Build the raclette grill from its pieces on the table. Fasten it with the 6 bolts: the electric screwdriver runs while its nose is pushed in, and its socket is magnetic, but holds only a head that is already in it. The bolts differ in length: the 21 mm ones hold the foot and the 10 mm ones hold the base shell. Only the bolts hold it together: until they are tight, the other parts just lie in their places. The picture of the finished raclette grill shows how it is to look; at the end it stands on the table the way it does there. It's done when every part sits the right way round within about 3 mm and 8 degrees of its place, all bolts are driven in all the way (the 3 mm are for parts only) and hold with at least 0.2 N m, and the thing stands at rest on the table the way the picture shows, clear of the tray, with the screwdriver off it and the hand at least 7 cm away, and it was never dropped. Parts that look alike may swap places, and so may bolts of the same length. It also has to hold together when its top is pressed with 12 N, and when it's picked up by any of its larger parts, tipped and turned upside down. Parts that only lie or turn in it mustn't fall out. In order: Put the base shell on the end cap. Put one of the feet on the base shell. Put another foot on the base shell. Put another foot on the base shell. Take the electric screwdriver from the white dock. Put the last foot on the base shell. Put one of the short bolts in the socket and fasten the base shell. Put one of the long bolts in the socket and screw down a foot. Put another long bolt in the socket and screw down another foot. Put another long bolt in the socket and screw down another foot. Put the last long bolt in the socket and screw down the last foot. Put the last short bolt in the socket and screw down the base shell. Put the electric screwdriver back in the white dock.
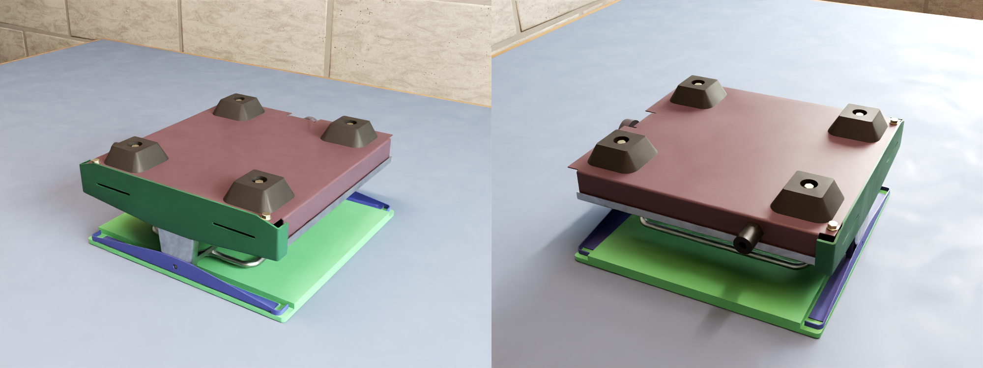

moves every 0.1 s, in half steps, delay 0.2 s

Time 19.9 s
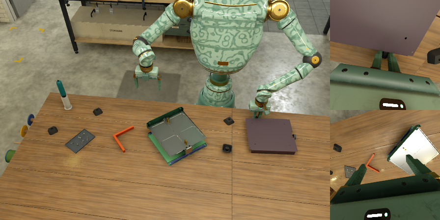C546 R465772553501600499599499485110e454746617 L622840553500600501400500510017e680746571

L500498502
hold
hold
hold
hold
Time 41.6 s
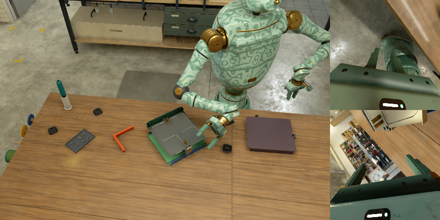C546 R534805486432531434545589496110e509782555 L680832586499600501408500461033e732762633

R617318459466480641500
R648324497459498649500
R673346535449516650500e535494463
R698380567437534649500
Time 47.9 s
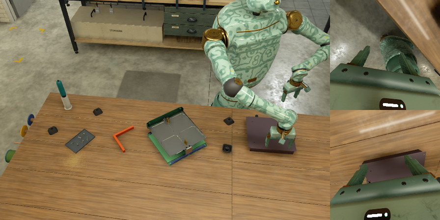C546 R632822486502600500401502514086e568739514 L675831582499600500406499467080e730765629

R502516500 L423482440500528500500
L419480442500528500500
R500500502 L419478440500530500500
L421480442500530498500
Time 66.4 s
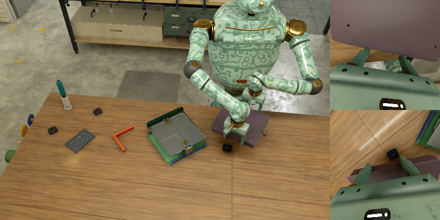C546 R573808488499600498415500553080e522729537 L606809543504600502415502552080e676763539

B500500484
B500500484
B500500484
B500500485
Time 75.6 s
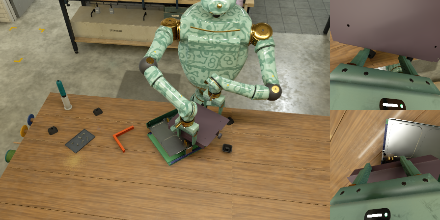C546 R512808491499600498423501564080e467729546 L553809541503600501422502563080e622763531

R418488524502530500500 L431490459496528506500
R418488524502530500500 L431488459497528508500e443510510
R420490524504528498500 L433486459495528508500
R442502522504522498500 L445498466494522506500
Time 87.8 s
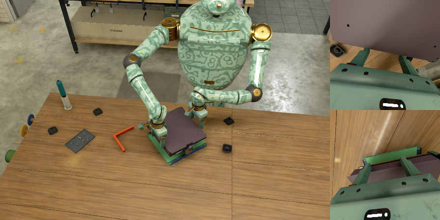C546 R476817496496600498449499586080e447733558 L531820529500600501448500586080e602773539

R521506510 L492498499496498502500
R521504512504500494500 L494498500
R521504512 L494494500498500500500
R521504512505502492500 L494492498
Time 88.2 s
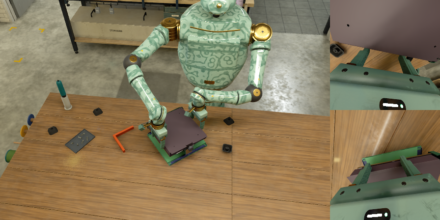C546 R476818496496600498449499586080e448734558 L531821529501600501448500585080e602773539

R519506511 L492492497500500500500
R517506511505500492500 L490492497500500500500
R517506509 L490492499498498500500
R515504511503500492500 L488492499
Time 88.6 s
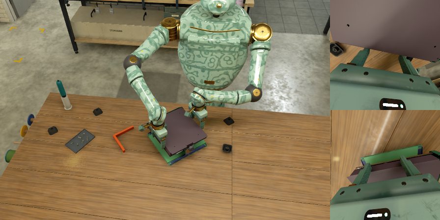C546 R477820497498600499449499586080e448735558 L532821530503600502448500585080e602773539

R515502511 L488492499
R515500513 L486494499498500502500
R515500513 L486494501
R515500513 L486494501
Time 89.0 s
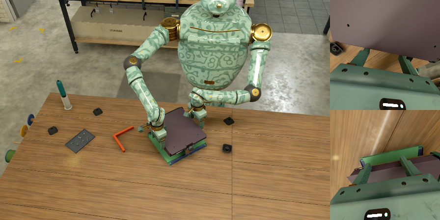C546 R476821497500600500449500586080e448736558 L531821531504600502448500585080e601772539

R515498513
L488492499
hold
R515498511 L490490501
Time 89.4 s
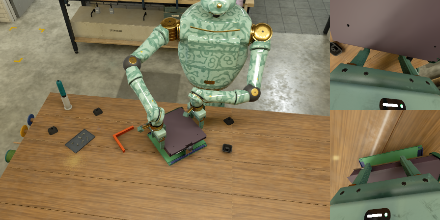C546 R476822498500600500449500586080e447736559 L531822531505600502448500585080e600772539

R511498507504500496500 L496490504
R506498504 L501490508
R500496500 L503492510
R498498500 L506496506
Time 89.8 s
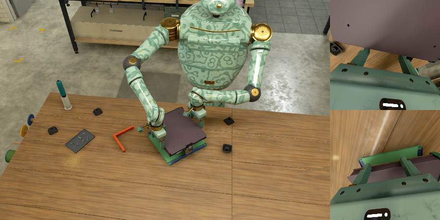C546 R476822498501600501449500586080e447736559 L531821532504600502448500585080e600772539

hold
L502500502
hold
hold
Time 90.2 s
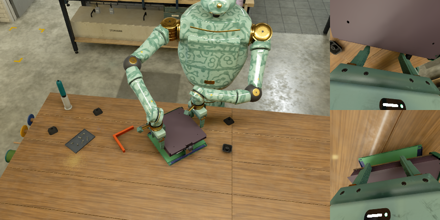C546 R476822498502600502449499586080e447736559 L531821532503600501448500585080e602772539

R500498500
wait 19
R500500502 L500500500
R500502502500502502500 L500502500500500502500
R502502502 L500506500
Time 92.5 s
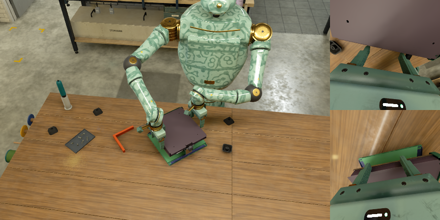C546 R476822498502600502449499586080e447736559 L531821533503600501448500585080e602772539

R506502502500502502500 L500508498500502502500
R506500504 L496504496500502502500
R508500505 L494500496
R511500507500500500500 L492500497
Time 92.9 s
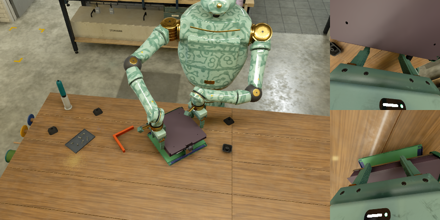C546 R476822498500600502450499587080e448736558 L531822532502600502449500586080e602773539

R513500507 L492500497
R515500509 L490500495
R517500511 L489500493
hold
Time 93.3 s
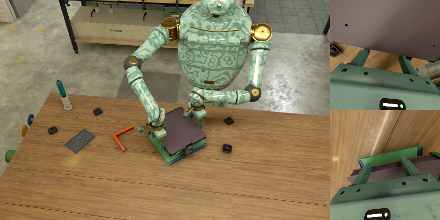C546 R476822498499600501450499586080e448736558 L530822532502600502449499586080e601773539

hold
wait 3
R519494509502500496500 L489496493496500504500
R518484505500500498500 L489490489494500506500
R518474501498500500500 L489486485495498508500
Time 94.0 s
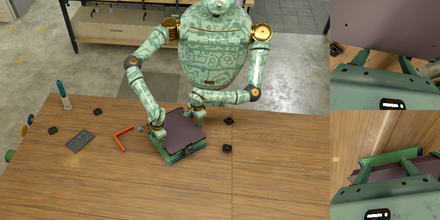C546 R476822498498600500450499586080e448736558 L530822532503600502449499586080e601773539

R516474499498500500500 L487482485493498509500
R516482501500500500500 L487486487
R517492507
L490490495496500504500
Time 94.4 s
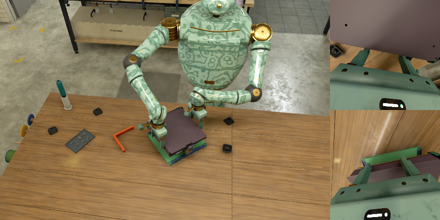C546 R475818496495600498449500586080e447734558 L530821530500600500449500586080e602773539

L490490495
hold
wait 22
R519502511 L492494497
R521506512504500494500 L494494496498500502500
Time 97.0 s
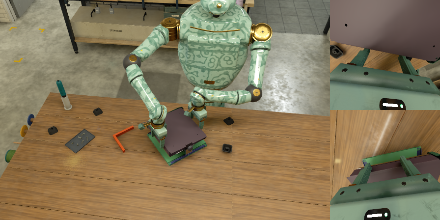C546 R475817496495600497449500586080e447733558 L530821530499600500449500586080e602773539

R523506512506500494500 L496494498
R523506512 L496494498500498502500
R523506514506500494500 L496494500500498500500
R521508512 L494492498
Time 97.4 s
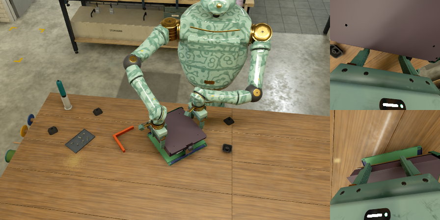C546 R476819497496600498449499586080e448734558 L531822530500600501449499586080e603773539

R517508513505500492500 L492490497498500500500
R517508511505500492500 L490490497500500500500
R517506513 L490492497500498500500
R517504513504500494500 L490494499498498500500
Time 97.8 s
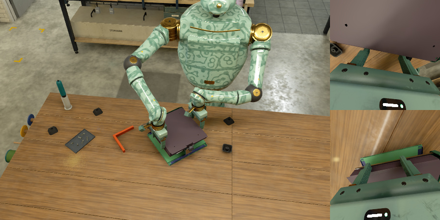C546 R476821497498600500449499586080e448735558 L531822531502600502449499586080e602773539

R515502513 L488494499
R513502513 L486494499
R515500513 L486494497
R515498513 L488494497
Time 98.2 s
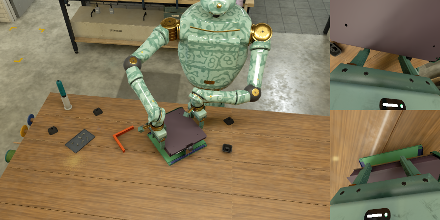C546 R476822498499600501449499586080e448736558 L531822532504600503449499586080e601772539

R517498513 L488494497
L488496499
R517500513
R515500511 L490494499
R511500509 L494494502
R506498506 L500494504
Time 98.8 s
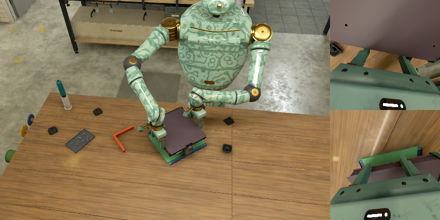C546 R476822498499600501449499586080e447736559 L530822532504600503448499586080e600772539

R502498504 L504494506
R498498500 L506496506
hold
hold
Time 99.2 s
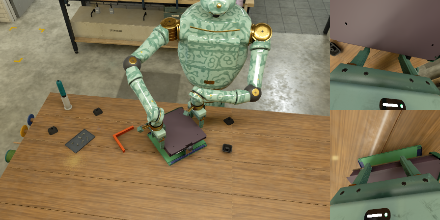C546 R476822499501600502449499586080e447736559 L531822533503600502448500586080e601772539

hold
hold
hold
hold
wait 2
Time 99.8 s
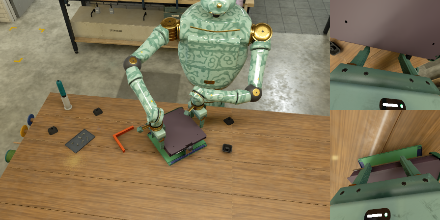C546 R476822498501600502449499586080e447737558 L531822533502600502448500585080e602773539

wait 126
R500498502 L502498502
R500488500 L502492502e500502502
R498472500 L502484500
R496454500 L502472502
R487448509500500500496 L504462504
R456468533 L506458500
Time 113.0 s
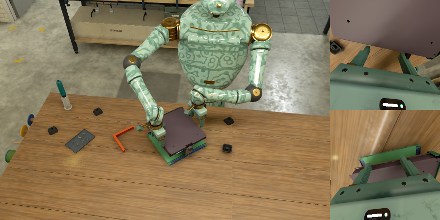C546 R475818498501600502449499586080e447735559 L531819533502600502448500585080e602773539

R428494558 L512462493500498500496
R415508567 L523470482500492500500
R415512565 L538480469500484500500
R418514562 L547490460500480500500e541494489
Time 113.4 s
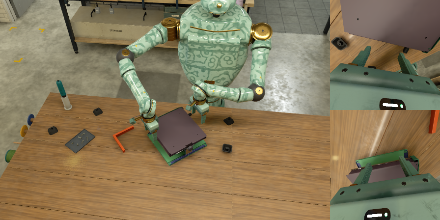C546 R465813506501600501449499586076e438730566 L533811532502600501447500585076e603767535

R422514560 L549496460500478500500
R420514562500500502500e465494565 L549500458500480500500
R417514566 L549500456500480500500
R419514570 L551502458500480500500
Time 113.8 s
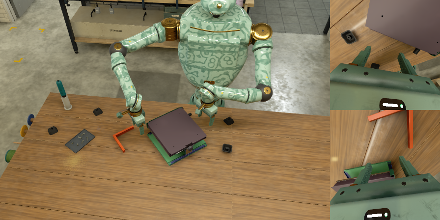C546 R447816519501600501449499586076e428730581 L543809524502600502435500576076e612765532

R421514570 L553500458500478498500
R421512568500500500500 L551498458498478498500
R419514566 L551500458498480500500e536500505
R417514570 L549508458500480500500
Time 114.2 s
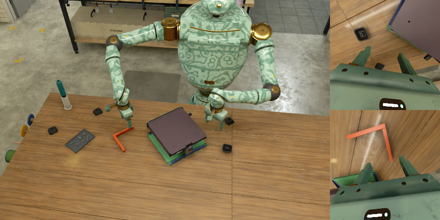C546 R430819533500600501449499586076e421730596 L554809515502600502424500565076e622764532

R415512571 L547518458500478500500
R413512569 L540530465498476500500
R413512569 L536542473498476500500
R413514571 L528552478498478500500
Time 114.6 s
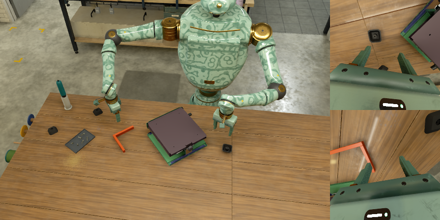C546 R412822548500600501449499586076e419730610 L564812506501600502415500552076e629764533

R415514571 L523558480500480500500
R417514568498500502500 L519560485500480500500
R421516566 L517556489498482500500
R428526558 L512548493498488500500
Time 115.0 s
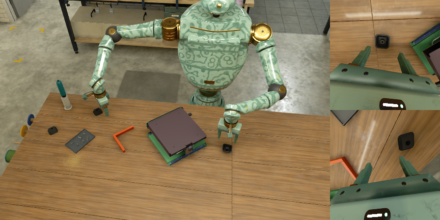C546 R393826563500600501449499586076e418730618 L570823501501600502408500538076e632769537

R445534542 L506538498
R470534522 L500528500
R490526507 L498518500
R502514500
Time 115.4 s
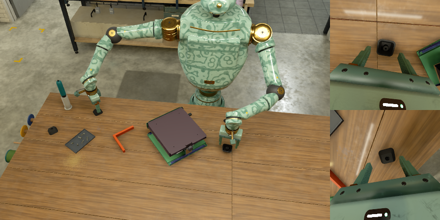C546 R379832574500600501449499586076e418731619 L572833500501600502405500531076e631773540

hold
hold
hold
hold
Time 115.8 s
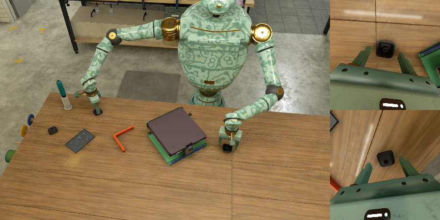C546 R379834574499600500449499586076e418733616 L571835500501600501405500531076e631774540

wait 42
R500500502500500500492
R502510506500496500500
R507520508500494500500
R507528508500494500500
R504528506
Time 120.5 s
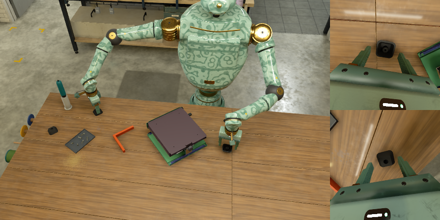C546 R379835574499600501448499586068e418733616 L571835500501600501405500531076e631774540

R502524502
R502516502e501504484
hold
hold
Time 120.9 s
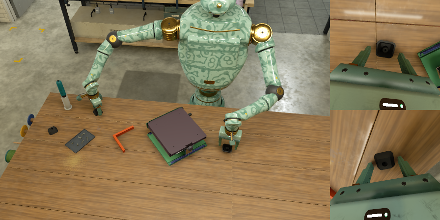C546 R380841575499600501446499584068e419736614 L571835500501600501405500531076e631774540

hold
R500500500500500500476
hold
hold
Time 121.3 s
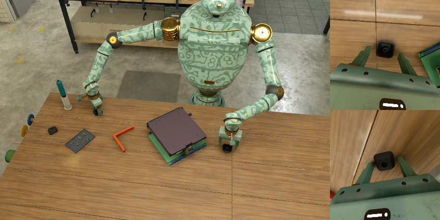C546 R380842575499600501446499584068e419736613 L571835500501600501405500531076e631774540

hold
hold
R500498500500500500492
hold
hold
hold
R502500502
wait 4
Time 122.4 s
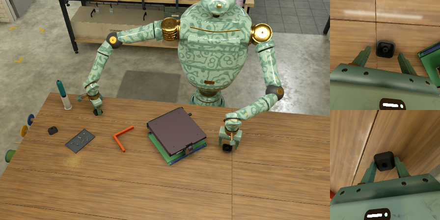C546 R381842575499600501446499584050e419736612 L571835500501600501405500531076e631774540

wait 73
L500506500500498500492
L500518500500492502500
L498526500500490502500
L500524500
L500518500498498500500
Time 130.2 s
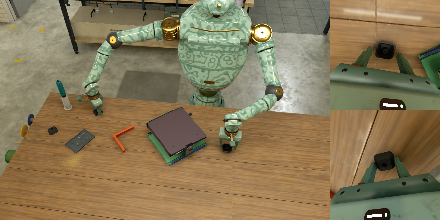C546 R381842575499600501446499584050e419736612 L571838500500600502404500528068e630775541

hold
hold
hold
L500500502500500500476
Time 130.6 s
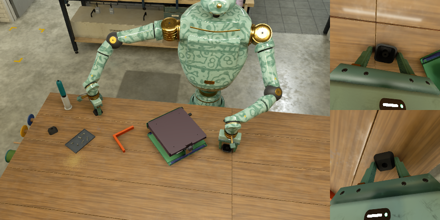C546 R381842575499600501446499584050e419736612 L571841499500600501404500526068e629776542

hold
L500498500
hold
hold
hold
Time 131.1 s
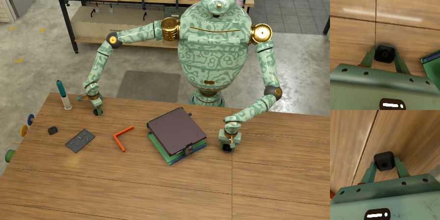C546 R381842575499600501446499584050e419736612 L571841500500600501404500526051e629776542

L500500502500500500490
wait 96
R500494500 L500494500
R498484498 L500480498
R502468496500498500500 L500468498
R513444491500492500500 L500464498
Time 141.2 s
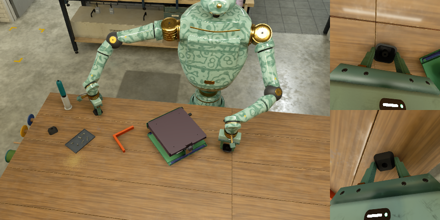C546 R380841575499600501446499584050e419736613 L571840499500600501403500526051e629776542

R525426484500486500500 L502470498
R538418471500478500500 L502482498
R549420462502472500500
R557418456502470500500
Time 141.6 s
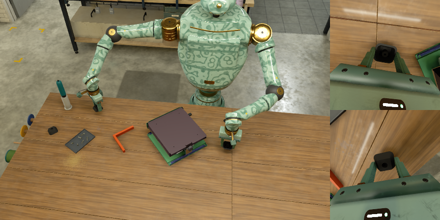C546 R384829572499600500440499580050e418731620 L571833499500600501403500526051e631774540

R563424453500470498500
R570434449500468498500
R576450444502468498500
R580466440502468500500 L500500500
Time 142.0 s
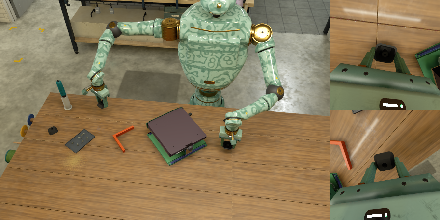C546 R396813563498600500424499565050e418728627 L571833499500600501403500526051e631773540

R582480438500468500500
R584492438500468498500
R586498437500470498500
R584500440500472498500
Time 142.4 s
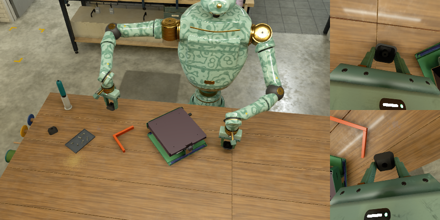C546 R414806550498600501411498545050e418727621 L571833499500600501403500526051e631773540

R584500440500470500500e507496431
R584498440498470500500 Le496506504
R586496437498472500500
R587496435500472498500
